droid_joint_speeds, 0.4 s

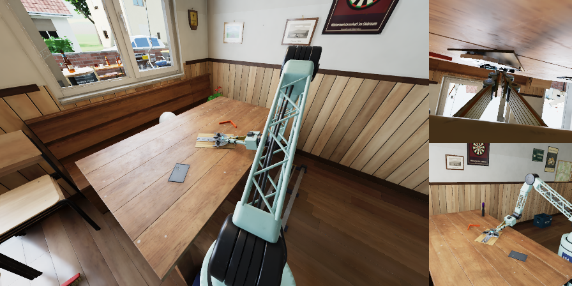R joints 82 56 113 89 72 10, 444 -665 817, 95 9 -30, -11 99 -5, 5. Torso joints 12. Base. Head -56 37. Camera 28 138 1456, 45 -67 -60, -83 -56 0

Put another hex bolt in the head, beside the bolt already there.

[-0.05, -0.12, -0.27, -0.56, -0.17, -0.51, 1.00, 0.000, 0.000, 0.000, 0.000, 0.00, 0.00]
